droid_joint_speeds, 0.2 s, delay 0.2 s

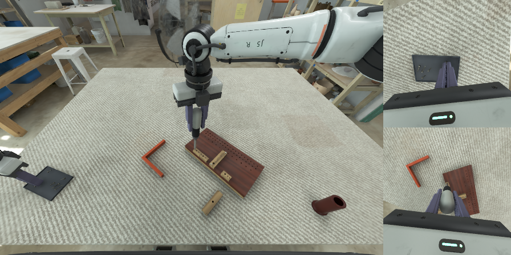R joints 108 12 -106 83 -71 80 48, 476 -16 200, 1 1 -100, 34 -94 0, 34. L joints 42 88 -66 81 -88 66 164, 346 608 15, 0 0 -100, 14 99 0, 2. Torso joints 347. Base. Head 0 48. Camera 149 0 554, 67 0 -74, 0 -100 0

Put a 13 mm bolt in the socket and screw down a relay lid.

[0.00, 0.00, 0.00, 0.00, 0.00, 0.00, 0.00, 1.00, 0.00, 0.00, 0.00, 0.00, 0.00, 0.00, 0.00, 1.00, 0.000, 0.000, 0.000, 0.00, 0.00, 0.00]
